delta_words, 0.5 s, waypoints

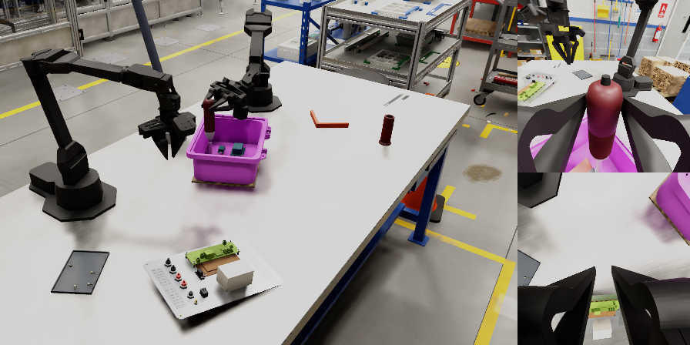R -218 651 1156, 2 100 -1, 79 -1 62, 18. L -137 621 1411, -69 26 -68, -70 0 71, 35. Camera 852, 2 52 86, 100 -3 0

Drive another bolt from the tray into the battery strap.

R down 1 close 1 L right 1 down 2 near 1 tipaway 0 close 10
